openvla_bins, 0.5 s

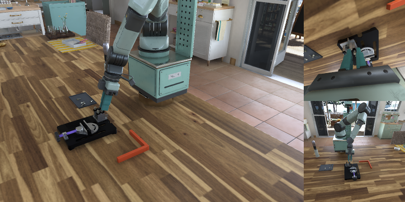R -204 23 1055, -30 90 31, 42 42 -81, 16. Camera 613, 1 -88 -47

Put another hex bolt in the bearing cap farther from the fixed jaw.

90 105 128 164 106 141 43
